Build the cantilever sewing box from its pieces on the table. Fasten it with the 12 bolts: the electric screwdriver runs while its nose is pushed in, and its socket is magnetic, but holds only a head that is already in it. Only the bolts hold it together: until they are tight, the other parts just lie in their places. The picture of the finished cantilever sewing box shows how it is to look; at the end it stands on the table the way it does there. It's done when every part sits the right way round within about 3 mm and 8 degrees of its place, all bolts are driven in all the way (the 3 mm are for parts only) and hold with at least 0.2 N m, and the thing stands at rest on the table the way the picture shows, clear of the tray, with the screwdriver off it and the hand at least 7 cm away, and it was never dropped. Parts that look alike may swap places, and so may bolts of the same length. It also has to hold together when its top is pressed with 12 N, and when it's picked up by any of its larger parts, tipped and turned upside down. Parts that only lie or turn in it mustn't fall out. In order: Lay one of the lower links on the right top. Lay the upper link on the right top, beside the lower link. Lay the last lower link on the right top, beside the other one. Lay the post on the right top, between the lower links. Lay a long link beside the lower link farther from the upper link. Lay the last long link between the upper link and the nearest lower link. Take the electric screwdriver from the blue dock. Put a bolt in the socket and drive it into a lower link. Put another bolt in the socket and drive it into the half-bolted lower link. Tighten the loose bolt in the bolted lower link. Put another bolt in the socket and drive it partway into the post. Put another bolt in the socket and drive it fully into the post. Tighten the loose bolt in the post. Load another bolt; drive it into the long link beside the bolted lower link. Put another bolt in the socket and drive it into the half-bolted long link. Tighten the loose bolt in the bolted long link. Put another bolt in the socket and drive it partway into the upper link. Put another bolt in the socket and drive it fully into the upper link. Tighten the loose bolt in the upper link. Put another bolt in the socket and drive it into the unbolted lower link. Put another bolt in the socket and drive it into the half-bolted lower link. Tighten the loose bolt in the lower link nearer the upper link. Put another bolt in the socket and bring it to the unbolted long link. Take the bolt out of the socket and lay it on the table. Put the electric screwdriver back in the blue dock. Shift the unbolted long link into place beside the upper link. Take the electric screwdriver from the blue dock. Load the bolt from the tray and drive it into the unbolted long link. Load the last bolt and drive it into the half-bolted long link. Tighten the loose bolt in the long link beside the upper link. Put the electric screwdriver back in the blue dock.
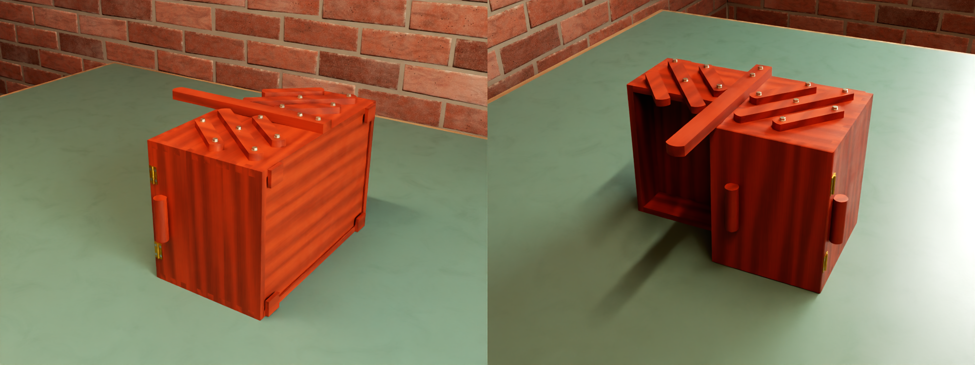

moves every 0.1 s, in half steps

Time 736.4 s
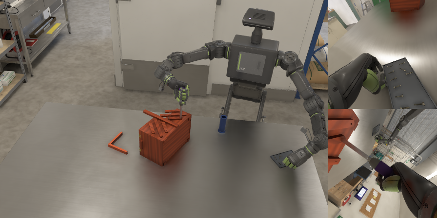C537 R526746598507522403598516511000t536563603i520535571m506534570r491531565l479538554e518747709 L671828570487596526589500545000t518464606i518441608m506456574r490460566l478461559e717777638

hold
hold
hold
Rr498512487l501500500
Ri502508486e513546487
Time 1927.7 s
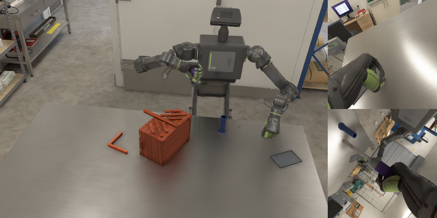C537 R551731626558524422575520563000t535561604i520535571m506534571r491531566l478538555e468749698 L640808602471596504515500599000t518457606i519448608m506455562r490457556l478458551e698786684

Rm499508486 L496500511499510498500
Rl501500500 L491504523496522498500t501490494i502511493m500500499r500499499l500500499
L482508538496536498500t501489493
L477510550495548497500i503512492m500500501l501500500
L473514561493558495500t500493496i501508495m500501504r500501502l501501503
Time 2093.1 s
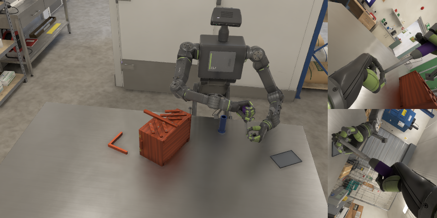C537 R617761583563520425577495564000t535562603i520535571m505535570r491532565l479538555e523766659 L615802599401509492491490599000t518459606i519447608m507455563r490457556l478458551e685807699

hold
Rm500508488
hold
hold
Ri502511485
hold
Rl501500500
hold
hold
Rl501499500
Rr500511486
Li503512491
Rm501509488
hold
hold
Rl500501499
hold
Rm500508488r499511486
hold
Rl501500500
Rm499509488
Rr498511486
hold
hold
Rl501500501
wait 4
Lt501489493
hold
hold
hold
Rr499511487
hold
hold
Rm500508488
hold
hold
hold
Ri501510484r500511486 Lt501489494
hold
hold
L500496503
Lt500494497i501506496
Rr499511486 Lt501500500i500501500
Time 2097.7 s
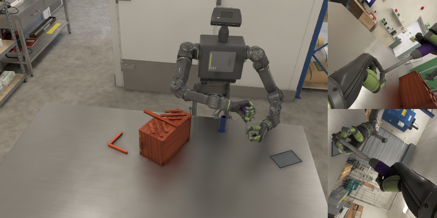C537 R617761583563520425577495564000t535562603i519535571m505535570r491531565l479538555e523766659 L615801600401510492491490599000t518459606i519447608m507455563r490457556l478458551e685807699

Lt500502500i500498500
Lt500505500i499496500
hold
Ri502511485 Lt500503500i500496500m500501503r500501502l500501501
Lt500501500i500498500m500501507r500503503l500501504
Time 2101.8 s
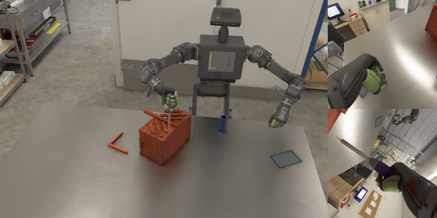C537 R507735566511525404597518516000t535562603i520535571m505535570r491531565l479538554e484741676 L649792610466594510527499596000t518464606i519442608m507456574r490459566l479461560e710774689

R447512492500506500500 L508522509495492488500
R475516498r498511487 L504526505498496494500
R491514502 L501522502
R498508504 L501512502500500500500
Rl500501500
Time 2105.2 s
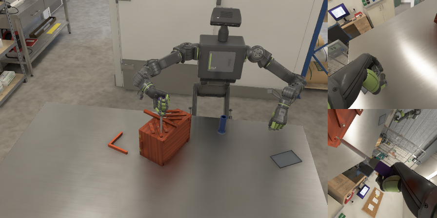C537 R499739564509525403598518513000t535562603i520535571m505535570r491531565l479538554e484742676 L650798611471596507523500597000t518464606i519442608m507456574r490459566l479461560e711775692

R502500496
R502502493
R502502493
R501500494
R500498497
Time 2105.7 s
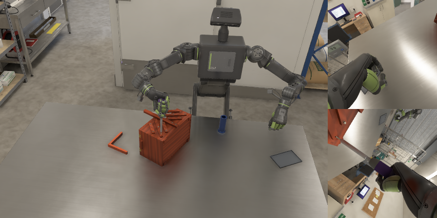C537 R500740562509525403598518513000t535562603i520535571m505535570r491531565l479538554e486741674 L650798611471596507523500597000t518464606i519442608m507456574r490459566l479461560e711775692

R500498500
hold
R501500504
hold
R501500504
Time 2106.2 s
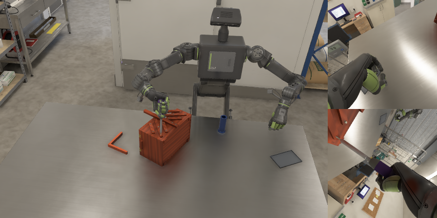C537 R499741562509525403598518513000t535562603i520535571m505535570r491531565l479538554e487741673 L650798611471596507523500597000t518464606i519442608m507456574r490459566l479461560e711775692

Rr500512487
R500500503
R500502503
R501496504
hold
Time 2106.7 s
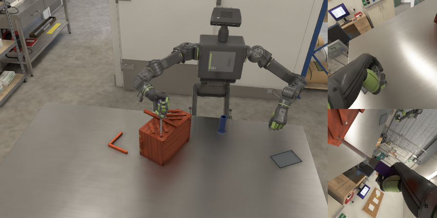C537 R499741562509525404598518513000t535562603i520535571m505535570r492531565l479538554e487741673 L651798611471596507523500597000t518464606i519442608m507456574r490459566l479461560e711775692

Rr499511487
Rm500509488
hold
hold
Rr498511487
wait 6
Ri501511485l500501501
hold
hold
Rr499511487l501500500
hold
hold
hold
Ri502511485
hold
hold
Rl501499500
hold
hold
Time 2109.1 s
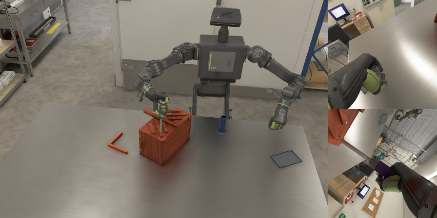C537 R499741562509524403598518513000t535562603i520535571m505535570r491531565l479538555e487742673 L650798611471596507523500597000t518464606i519442608m507456574r490459566l479461560e711775692

R503494503
hold
R503494503
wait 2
R501498504r500511487
Rl500501499
R501500504
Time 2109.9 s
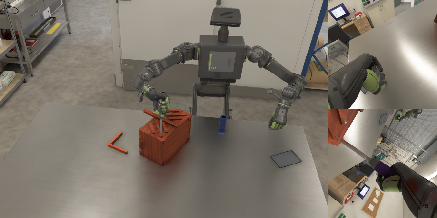C537 R500741562509525403598518513000t535562603i520535571m506535570r491531565l479538555e487741673 L650798611471596507523500597000t518464606i519442608m507456574r490459566l479461560e711775692

hold
R501500504r499511487
R500500503
R500500503
R503500503
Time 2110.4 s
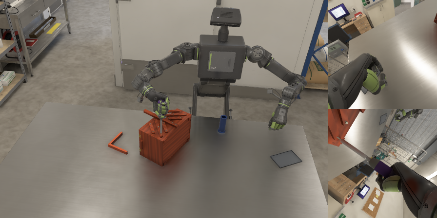C537 R499742562509525403598518513000t535562603i520535571m506535570r491531565l479538554e487742673 L650798611471596507523500597000t518464606i519442608m507456574r490459566l479461560e711775692

R503502503
R501502504l501499500
R501502504
Rr498511487
R501500504l501500500
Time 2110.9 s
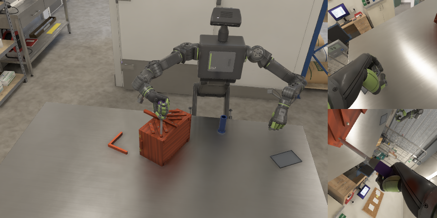C537 R500743562509525403598518513000t535562603i520535571m506535570r491531565l479538554e486743674 L650798611471596507523500597000t518464606i519442608m507456574r490459566l479461560e711775692

hold
R500500503
R500498503
hold
hold
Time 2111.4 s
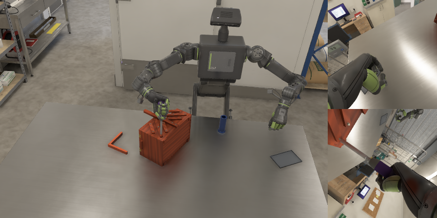C537 R500743562509525403598517513000t535562603i520535571m506535570r491531565l479538554e486743674 L650798611471596507523500597000t518464606i519442608m507456574r490459566l479461560e711775692

hold
Rr499511487
Rl500501501
hold
hold
R503500503
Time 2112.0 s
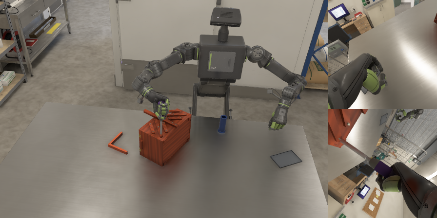C537 R500743562509525403598518513000t535562603i520535571m506535570r491531565l479538555e486743674 L650798611471596507523500597000t518464606i519442608m507456574r490459566l479461560e711775692

R501506502l501500500
R500508503
R500510503
R500512500m500509489
hold
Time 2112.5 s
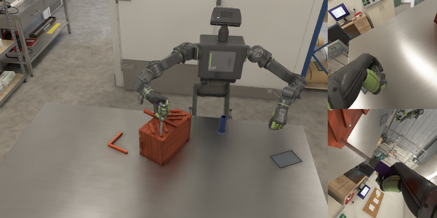C537 R500745562509525404598517513000t535562603i520535571m505535570r491531565l479538555e487744674 L651798611471596507523500597000t518464606i519442608m507456574r490459566l479461560e711775692

R500510500
hold
Rl501500499
R498510501
hold
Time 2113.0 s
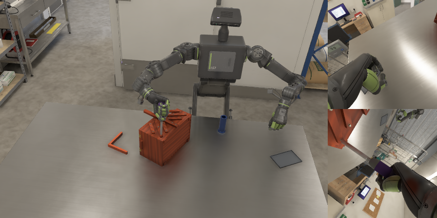C537 R500745562509525404598518513000t535562603i520535571m505535570r491531565l479538554e487744673 L651798611471596507523500597000t518464606i519442608m507456574r490459566l479461560e711775692

Rr500511487
R500510500l501499500
hold
R498510501
R498510501i502511486
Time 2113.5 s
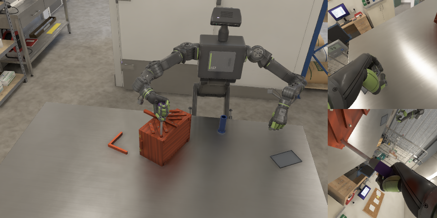C537 R500745561509525404598518514000t535562603i520535571m505535570r491531565l479537554e487744673 L651798611471596507523500597000t518464606i519442608m507456574r490459566l479461560e711775692

Rr499511487
Rm500508488l500501500
R498512501
hold
hold
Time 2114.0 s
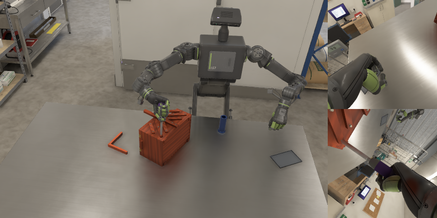C537 R500746562509525404598518514000t535562603i520536571m505535570r491531565l479538554e487744673 L651798611471596507523500597000t518464606i519442608m507456574r490459566l479461560e711775692

hold
hold
hold
Ri502511485
hold
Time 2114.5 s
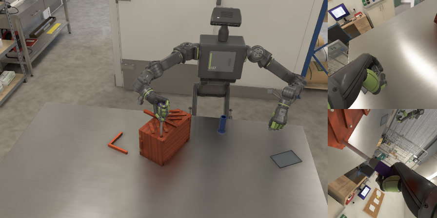C537 R500746561509525404598517514000t535562603i520535571m505535570r491531565l479538554e487744673 L651798611471596507523500597000t518464606i519442608m507456574r490459566l479461560e711775692

hold
R500510500
hold
Rl501499500
R498510501r498511487
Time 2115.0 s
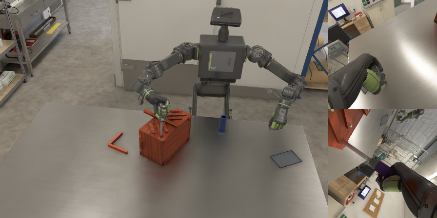C537 R500746561509526404598518514000t535562603i520535571m505535570r491531565l479538555e487744673 L651798611471596507523500597000t518464606i519442608m507456574r490459566l479461560e711775692

hold
hold
R498510501
Rr499511487
R498510501
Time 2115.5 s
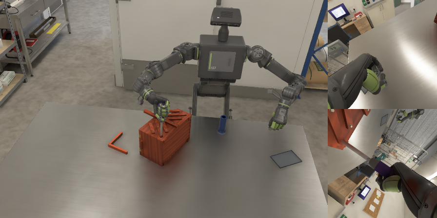C537 R500746561509526404598517514000t535562603i520535571m505535570r491531565l479537555e487744673 L651798611471596507523500597000t518464606i519442608m507456574r490459566l479461560e711775692

Rl500501500
R498510501
hold
R498512501
hold
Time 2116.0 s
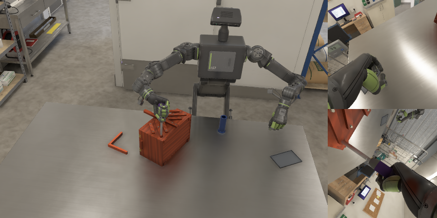C537 R500746562509525404598517514000t535562603i520535571m505535570r491531565l479538555e487744673 L651798611471596507523500597000t518464606i519442608m507456574r490459566l479461560e711775692

hold
Rr500511487
hold
hold
hold
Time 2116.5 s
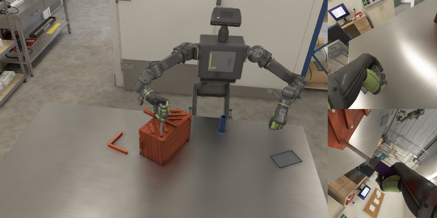C537 R500746562509525404598518514000t535562603i520535571m505535570r491531565l479538555e487744673 L651798611471596507523500597000t518464606i519442608m507456574r490459566l479461560e711775692

Rl501499500
hold
hold
R500510500r499511487
hold
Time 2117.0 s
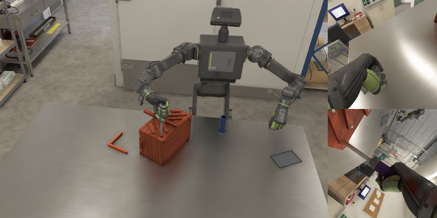C537 R500746561509525404598518514000t535562603i520535571m505535570r491531565l479537555e487744673 L651798611471596507523500597000t518464606i519442608m507456574r490459566l479461560e711775692

R498510501l500500499
R498510501
Ri501511485
Rm500509489
Rl500501500
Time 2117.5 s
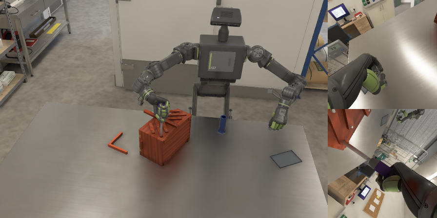C537 R500747562509526404598518514000t535562603i519535571m505535570r491531565l479537554e487744673 L651798611471596507523500597000t518464606i519442608m507456574r490459566l479461560e711775692

R498510501
hold
Rm500508488
R500510500
Ri502510485
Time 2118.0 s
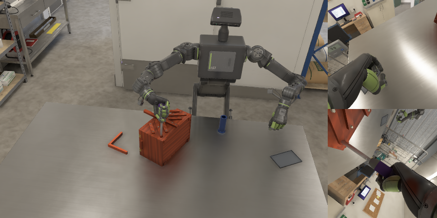C537 R500747562509525404598517514000t535562603i519536571m505535570r491532565l478538554e487744673 L651798611471596507523500597000t518464606i519442608m507456574r490459566l479461560e711775692

Rl501500501
hold
hold
R498510501
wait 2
Rr499511486l501499500
Rm501508488
Ri502510484
R498508501
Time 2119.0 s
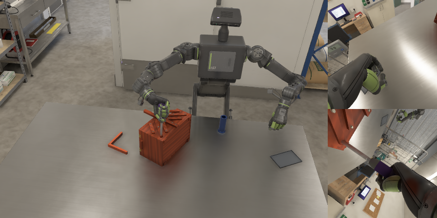C537 R500747562509525404597518514000t535562603i520535571m506535570r491532565l479537555e487745673 L651798611471596507523500597000t518464606i519442608m507456574r490459566l479461560e711775692

R498506501
R498504501m500508488
R498502501l500501500
R500498503
R498494504
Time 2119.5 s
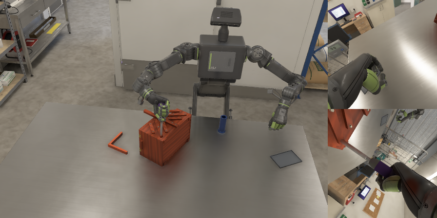C537 R500746562509525404597518514000t535562603i520535571m506535570r491532565l479538554e487744673 L651798611471596507523500597000t518464606i519442608m507456574r490459566l479461560e711775692

R498490504
R499482506
R497466521497502500500
R492454540
R486472558e459514542
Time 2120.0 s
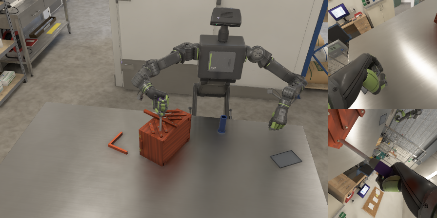C537 R499740565508524403598518512000t535562603i520535571m506535570r491531565l479538555e482744678 L651798611471596507523500597000t518464606i519442608m507456574r490459566l479461560e711775692

R485488564 Le497502497
R486498558
R490496547
R494506531
R497502513m499508488
